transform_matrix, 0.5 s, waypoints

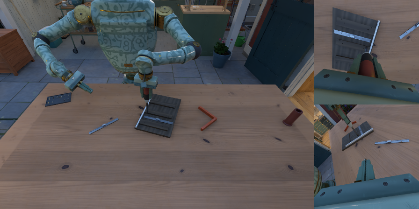R 422 -186 126, 22 81 -54, 87 -41 -26, 2. L 492 146 152, 0 0 -100, -27 -96 0, 32. Base. Camera 1119 200 690, -72 0 -69, 0 100 1
right matrix: 0.436 0.871 0.224 0.422 0.410 -0.415 0.812 -0.186 0.801 -0.262 -0.538 0.126; gripper: 0.002
left matrix: 0.963 -0.268 -0.001 0.492 -0.268 -0.963 -0.004 0.146 0.000 0.004 -1.000 0.152; gripper: 0.032
base: 0.000 0.000 0.000

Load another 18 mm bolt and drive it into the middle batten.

right matrix: 0.075 0.960 0.269 0.443 0.131 -0.277 0.952 -0.087 0.988 -0.036 -0.147 0.151; gripper: 0.000
left matrix: 0.964 -0.267 0.001 0.492 -0.267 -0.964 -0.007 0.147 0.003 0.007 -1.000 0.147; gripper: 0.022
